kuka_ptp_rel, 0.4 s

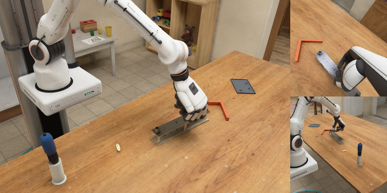R joints -24 29 96 -5 40 1, 614 298 79, -33 8 -94, 93 20 -31, 0, tips 24 51 155, 26 83 157, 9 62 105, -14 57 94, -30 55 85. Torso joints 448. Base. Camera 1120 -405 717, -61 57 -55, 68 74 1

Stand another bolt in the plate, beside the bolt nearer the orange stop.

PTP_REL {A1 1.99, A2 0.96, A3 -1.15, A4 11.07, A5 0.31, A6 -23.54}
GRIP(0.6)
